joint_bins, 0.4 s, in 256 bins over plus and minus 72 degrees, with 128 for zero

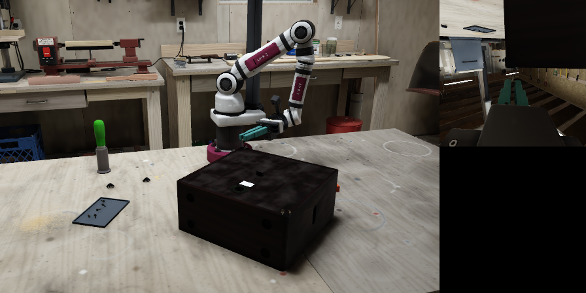R joints -54 48 141 -97 100 -16, 255 -26 172, 50 -87 -6, 87 49 11, 6. Camera 1333 -389 553, -91 24 -34, 26 97 0

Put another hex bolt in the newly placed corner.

125 132 128 128 128 123 0
